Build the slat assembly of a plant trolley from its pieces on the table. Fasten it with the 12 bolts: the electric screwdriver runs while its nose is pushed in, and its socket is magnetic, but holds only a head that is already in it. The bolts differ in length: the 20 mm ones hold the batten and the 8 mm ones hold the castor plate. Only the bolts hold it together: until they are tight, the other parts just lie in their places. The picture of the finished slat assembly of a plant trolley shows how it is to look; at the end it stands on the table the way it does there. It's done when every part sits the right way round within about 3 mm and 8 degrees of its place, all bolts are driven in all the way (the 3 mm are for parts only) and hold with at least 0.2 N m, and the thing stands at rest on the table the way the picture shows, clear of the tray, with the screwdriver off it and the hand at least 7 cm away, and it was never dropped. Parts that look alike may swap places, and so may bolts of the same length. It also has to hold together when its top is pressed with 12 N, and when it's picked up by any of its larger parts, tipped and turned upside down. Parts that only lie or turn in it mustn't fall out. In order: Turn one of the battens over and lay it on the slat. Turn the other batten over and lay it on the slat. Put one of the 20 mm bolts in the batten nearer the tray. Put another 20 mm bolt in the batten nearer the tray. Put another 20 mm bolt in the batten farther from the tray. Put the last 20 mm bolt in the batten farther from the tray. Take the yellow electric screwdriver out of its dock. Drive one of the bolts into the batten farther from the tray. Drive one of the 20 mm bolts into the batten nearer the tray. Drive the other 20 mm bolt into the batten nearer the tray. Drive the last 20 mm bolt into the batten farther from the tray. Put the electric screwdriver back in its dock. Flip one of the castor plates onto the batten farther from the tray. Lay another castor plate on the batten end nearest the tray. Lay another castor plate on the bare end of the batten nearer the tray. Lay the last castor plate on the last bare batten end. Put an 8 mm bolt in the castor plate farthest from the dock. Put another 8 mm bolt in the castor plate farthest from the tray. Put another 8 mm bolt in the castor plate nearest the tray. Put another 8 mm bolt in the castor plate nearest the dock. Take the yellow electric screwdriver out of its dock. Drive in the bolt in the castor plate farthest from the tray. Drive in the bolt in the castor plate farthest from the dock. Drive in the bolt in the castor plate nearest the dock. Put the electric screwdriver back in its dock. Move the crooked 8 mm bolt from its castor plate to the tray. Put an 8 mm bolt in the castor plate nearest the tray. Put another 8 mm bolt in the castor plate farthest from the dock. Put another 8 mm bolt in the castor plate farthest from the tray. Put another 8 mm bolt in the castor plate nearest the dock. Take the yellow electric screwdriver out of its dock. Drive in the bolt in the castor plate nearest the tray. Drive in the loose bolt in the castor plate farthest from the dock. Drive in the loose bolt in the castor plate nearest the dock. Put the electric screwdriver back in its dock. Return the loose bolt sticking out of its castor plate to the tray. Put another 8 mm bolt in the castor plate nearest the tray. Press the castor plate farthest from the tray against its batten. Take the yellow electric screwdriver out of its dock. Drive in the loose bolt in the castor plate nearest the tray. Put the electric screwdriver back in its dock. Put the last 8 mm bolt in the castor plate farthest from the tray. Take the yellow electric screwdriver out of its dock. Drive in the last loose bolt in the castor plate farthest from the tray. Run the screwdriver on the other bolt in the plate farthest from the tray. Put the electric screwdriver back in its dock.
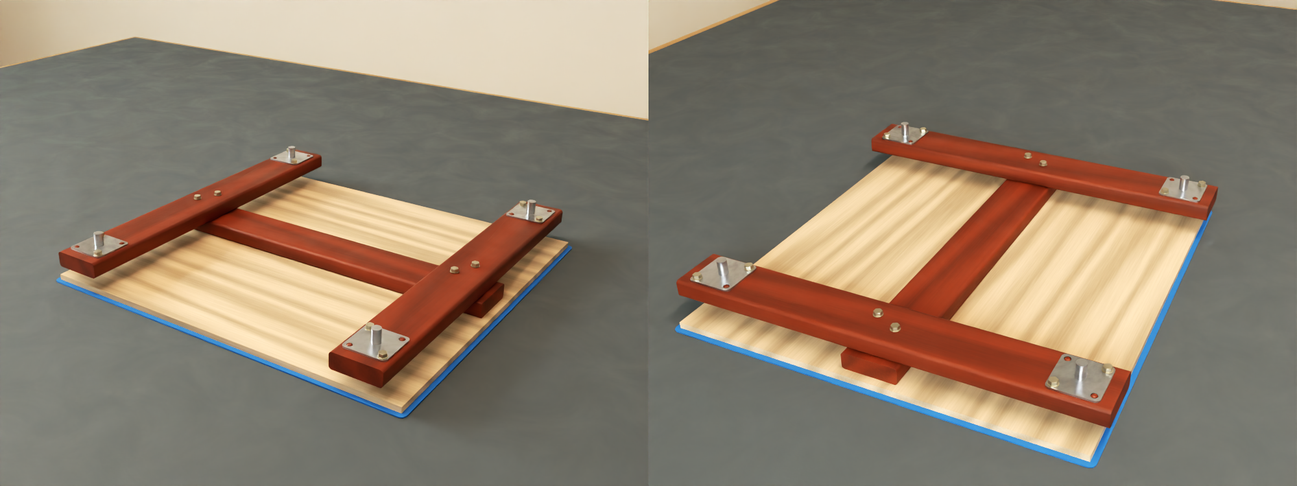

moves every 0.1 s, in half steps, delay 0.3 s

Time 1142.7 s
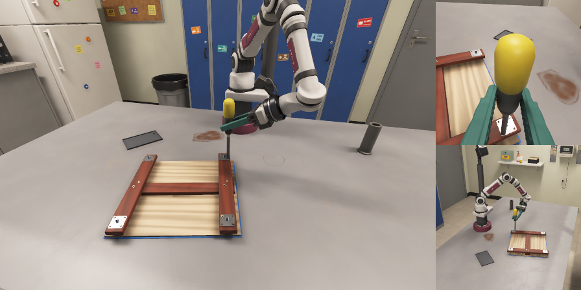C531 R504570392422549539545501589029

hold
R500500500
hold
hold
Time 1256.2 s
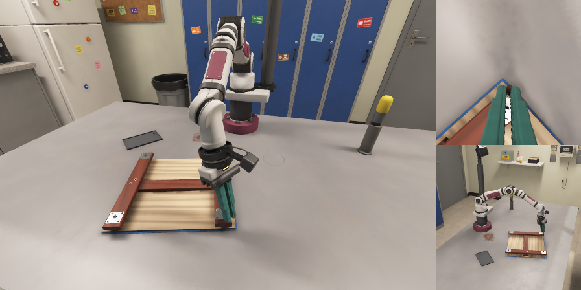C531 R505598329517597483428500431006

hold
hold
hold
hold
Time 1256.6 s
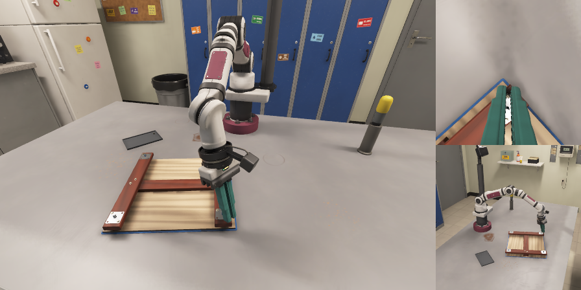C531 R505598329517597483428500431006

hold
hold
hold
hold
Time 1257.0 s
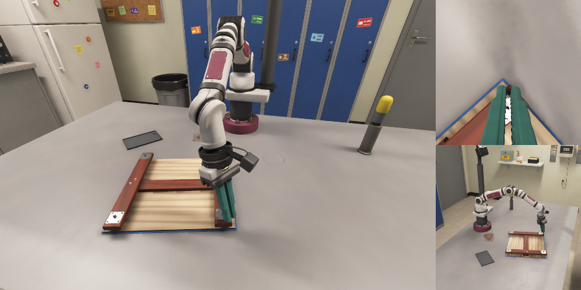C531 R505598329517597483428500431006

hold
hold
hold
hold
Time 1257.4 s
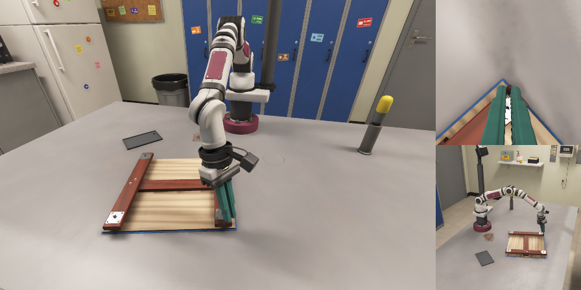C531 R505598329517597483428500431006

hold
hold
hold
hold
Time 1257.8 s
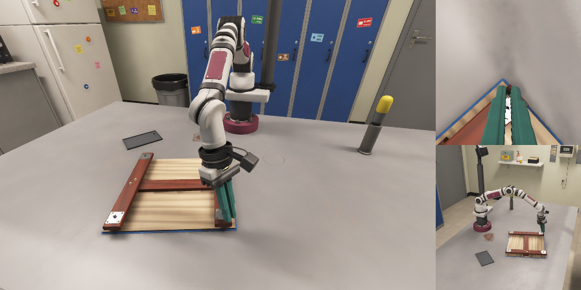C531 R505598329517597483428500431006

hold
hold
hold
hold
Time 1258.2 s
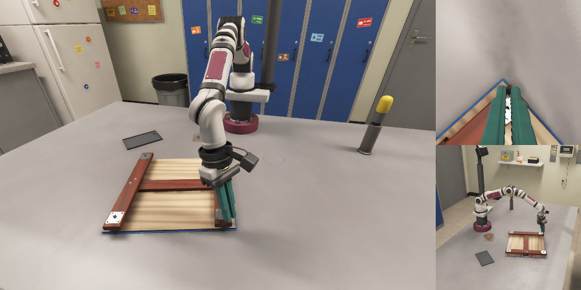C531 R505598329517597483428500431006

hold
hold
hold
hold
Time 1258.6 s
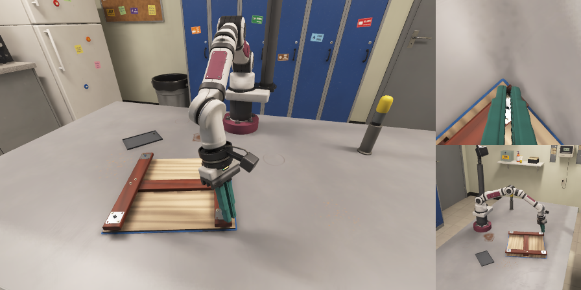C531 R505598329517597483428500431006

hold
R496500502500500500514
R496500502500500500507
R496500502502500502500
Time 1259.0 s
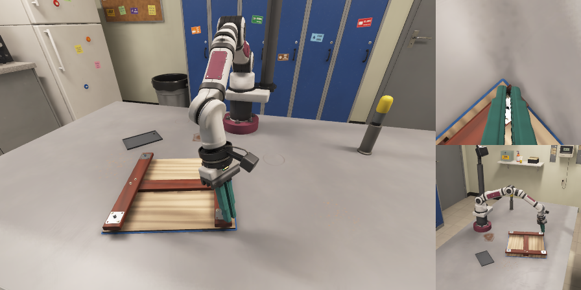C531 R505598329517597483428500431006

hold
hold
hold
hold
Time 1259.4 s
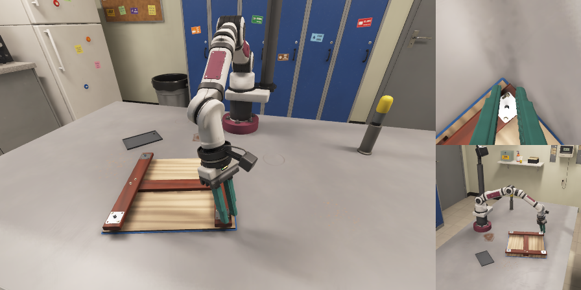C531 R505598329517597483428501431020

R500498500
hold
R500496500500502500504
R500492500500506500500
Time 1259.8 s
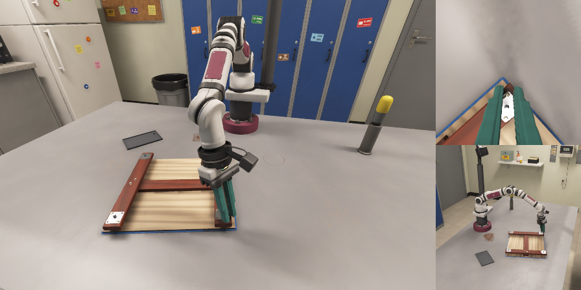C531 R505598329517597484428501431013

R500490500500514500500
R500490500500522500497
R500492498500530500500
R498494498500538500500
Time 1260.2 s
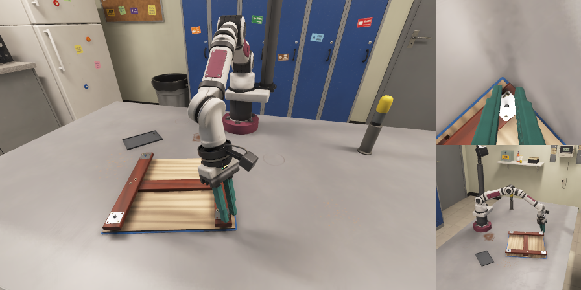C531 R505597329516597483426500433017

R496496500500542500507
R498494498500544500500
R498494498500544500500
R498496498500544500500
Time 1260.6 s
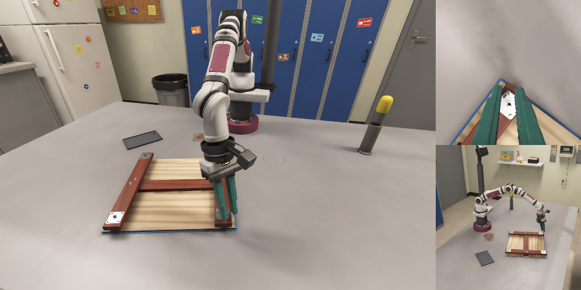C531 R505595329511597480412500453017

R498494498500540500500
R498494500500536500500
R498496500500526502500
R500498498500516502500
